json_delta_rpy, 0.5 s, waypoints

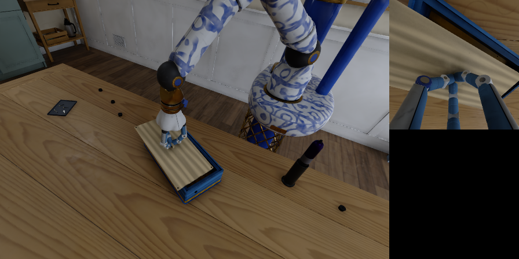R 484 -277 97, 0 1 -100, 43 90 1, 0, tips 0 -6 142, 9 2 142, -9 3 142. Base. Camera 851 -33 577, -67 -30 -68, -48 87 9

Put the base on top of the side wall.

{"arm": {"position": {"x": -17.3, "y": 21.8, "z": -6.1}, "rotation": {"roll": 2.4, "pitch": -3.9, "yaw": -1.4}, "grip": 0.01, "thumb": {"thumb_x": 0.0, "thumb_y": 5.9, "thumb_z": -3.8}, "index": {"index_x": -21.0, "index_y": -5.0, "index_z": -13.0}, "middle": {"middle_x": 20.9, "middle_y": -4.1, "middle_z": -13.0}}}
